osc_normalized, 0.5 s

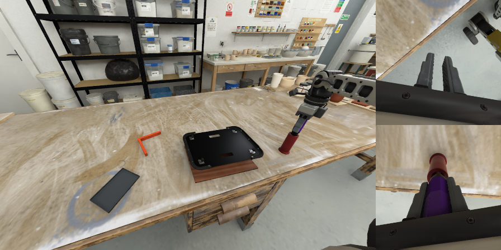R 386 -646 145, 0 0 -100, 26 -97 0, 29. L 329 300 231, 0 0 -100, -82 -58 0, 16. Base. Head -20 35. Camera 123 -31 483, 77 -28 -57, -34 -94 0

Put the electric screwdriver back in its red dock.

[-0.005, 0.001, -0.069, 0.000, -0.005, 0.000, -0.01, 0.000, 0.000, 0.000, 0.000, 0.000, 0.000, 0.72, 0.000, 0.000, 0.000, 0.000, 0.000]
